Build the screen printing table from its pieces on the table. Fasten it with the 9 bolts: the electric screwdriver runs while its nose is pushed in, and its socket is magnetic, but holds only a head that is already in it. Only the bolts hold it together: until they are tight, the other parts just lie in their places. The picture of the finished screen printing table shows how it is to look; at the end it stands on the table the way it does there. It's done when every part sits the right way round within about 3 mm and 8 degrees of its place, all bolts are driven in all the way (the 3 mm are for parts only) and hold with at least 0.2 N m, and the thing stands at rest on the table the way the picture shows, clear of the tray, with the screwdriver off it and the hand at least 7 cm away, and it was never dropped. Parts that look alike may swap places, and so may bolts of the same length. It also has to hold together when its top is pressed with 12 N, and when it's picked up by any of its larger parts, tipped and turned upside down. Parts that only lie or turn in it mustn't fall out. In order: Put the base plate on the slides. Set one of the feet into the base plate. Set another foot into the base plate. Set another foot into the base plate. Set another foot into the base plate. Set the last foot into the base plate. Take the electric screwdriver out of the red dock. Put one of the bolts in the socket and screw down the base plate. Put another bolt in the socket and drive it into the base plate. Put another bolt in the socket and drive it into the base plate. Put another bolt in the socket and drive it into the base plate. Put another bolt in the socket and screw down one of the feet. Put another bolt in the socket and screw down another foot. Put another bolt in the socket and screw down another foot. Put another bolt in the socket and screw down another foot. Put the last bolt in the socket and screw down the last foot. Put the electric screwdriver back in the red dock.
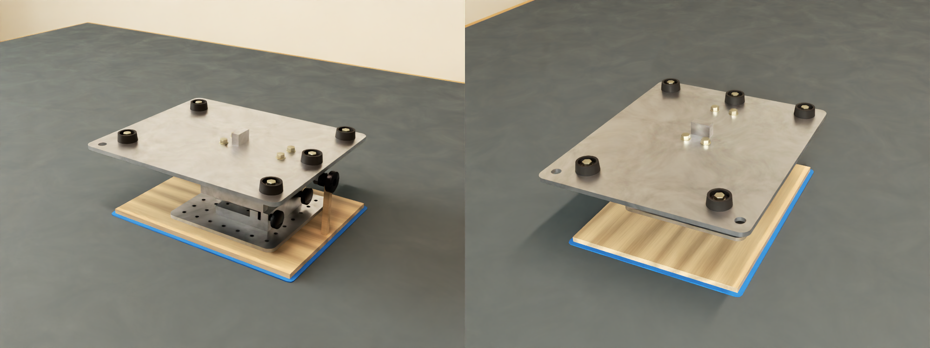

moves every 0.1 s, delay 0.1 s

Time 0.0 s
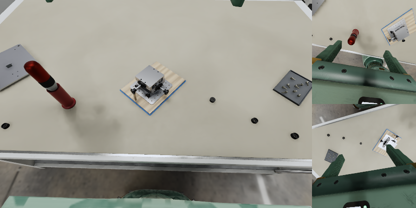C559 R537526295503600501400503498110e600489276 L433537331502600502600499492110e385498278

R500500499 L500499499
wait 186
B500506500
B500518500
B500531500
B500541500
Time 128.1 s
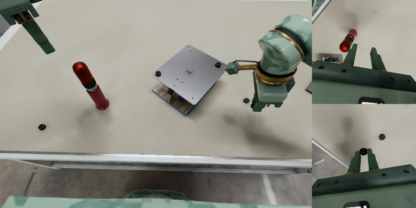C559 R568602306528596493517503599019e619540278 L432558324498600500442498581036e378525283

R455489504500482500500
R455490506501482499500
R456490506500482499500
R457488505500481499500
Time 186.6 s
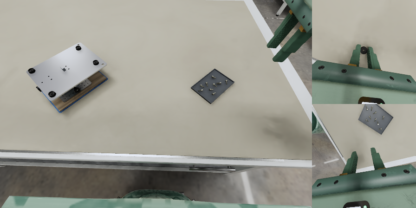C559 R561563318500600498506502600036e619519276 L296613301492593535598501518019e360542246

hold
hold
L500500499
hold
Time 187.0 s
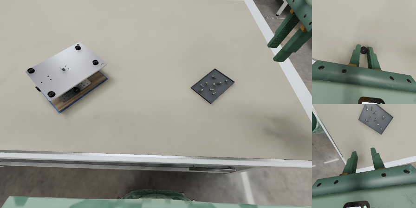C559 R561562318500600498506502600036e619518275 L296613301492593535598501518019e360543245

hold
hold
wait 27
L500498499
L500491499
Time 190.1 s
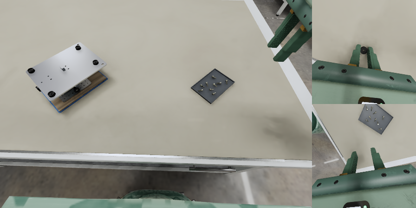C559 R561562318500600498506502600036e619518275 L296613301492593535598501518019e360543245

L503482500500501500500
L507473501499503500500
L512466502499505500500
L519460505498508500500
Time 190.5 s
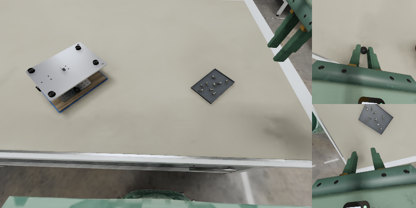C559 R561562318500600498506502600036e619518275 L298604302493594535599502515019e359539242

L524456506498510500500
L526455505498510500500
L526455504498511500500
L526455505498512500500
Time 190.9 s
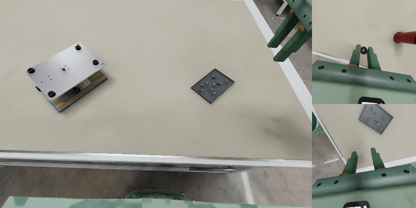C559 R561562318500600498506502600036e619518275 L308586304496595532600503502019e359531233

L528456507498512499500
L532460507498513499500
L538466508498516500500
L542472510497517500500
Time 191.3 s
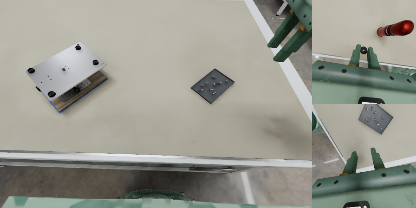C559 R561562318500600498506502600036e619518275 L321567306502595530598503483019e359528231

L544479512497518499500
L543487514498519498500
L543494514499519498500
L544499512499519498500
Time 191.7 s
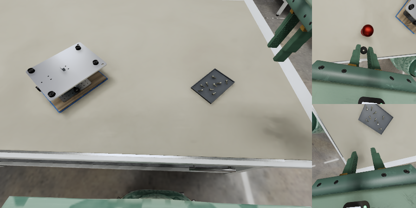C559 R561562318500600498506502600036e619518275 L339559311509596525590502457019e359529234

L545501510499519498500
L545500510499518498500
L546500511499518498500
L546503511500519498500
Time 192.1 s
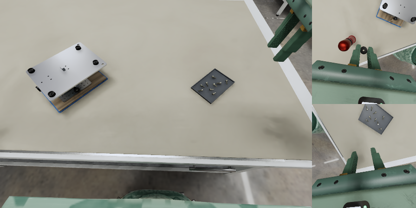C559 R561562318500600498506502600036e619518275 L359559316517597520575500434019e359531238

L544507511501519497500
L542512509501518497500
L543517508501518497500
L544524509501518497500
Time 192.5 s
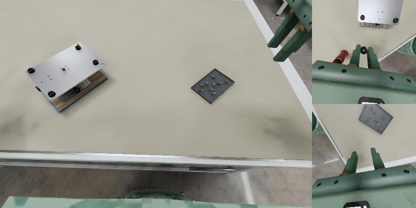C559 R561562318500600498506502600036e619518275 L378563320524596515554499416019e359535245

L543530510502517497500e503511513
L540534510502516497500
L536534510502514497500
L532532508502513497500
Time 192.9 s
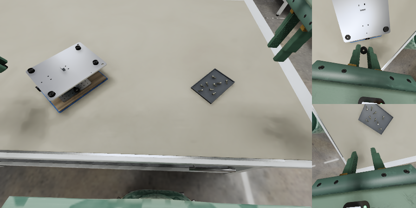C559 R561562318500600498506502600036e619518275 L396577324531594509531499405019e361541251

L526527506503510498500
L516520503502506499500
L508513501501503499500
L503506500
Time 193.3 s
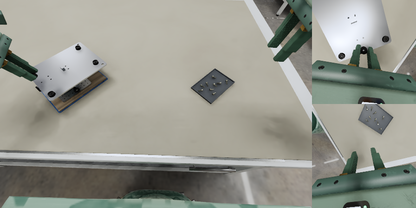C559 R561562318500600498506502600036e619518275 L405588327535593508519501402019e363547255

L500501500500500500500
hold
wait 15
L500500499
L501503499
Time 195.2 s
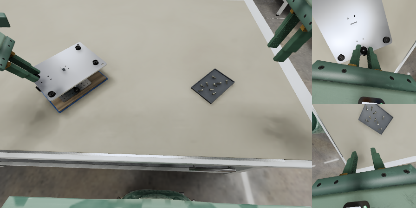C559 R561562318500600498506502600036e619518275 L405589327535593508518501402019e363548255

L501507499
L500509499
L500508499
L500506499
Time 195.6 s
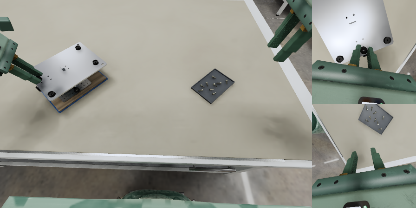C559 R561562318500600498506502600036e619518275 L406591327535593507518501402019e363549255

L500505499
hold
L500501500500500500515
L500500500500500500511
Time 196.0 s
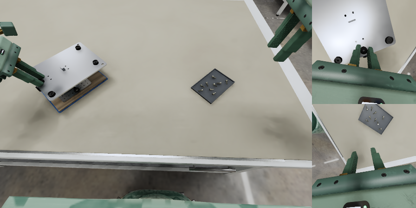C559 R561562318500600498506502600036e619518275 L406594327535593507518501402019e363549255

hold
L500499499
hold
hold
hold
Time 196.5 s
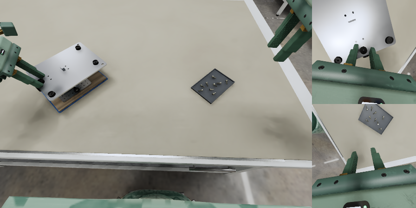C559 R561562318500600498506502600036e619518275 L406594327535593507518501402030e363549255

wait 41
L500497500
L500491499
L498483499500499500540
L493475499499496501500
L486467499499493502500
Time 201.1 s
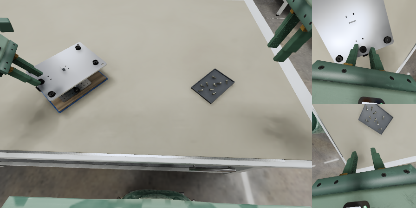C559 R561562318500600498506502600036e619518275 L405590326535593508519501402041e363548255

L479458497499489502500
L473454496498486502500
L470457496497484502500
L466464497497481502500
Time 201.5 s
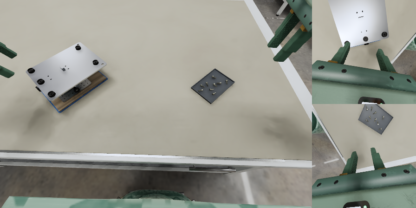C559 R561562318500600498506502600036e619518275 L397573326531594511534500406070e362542253

L459472496498478503500
L453480494498474503500
L450490493498472502500
L448498493499471502500
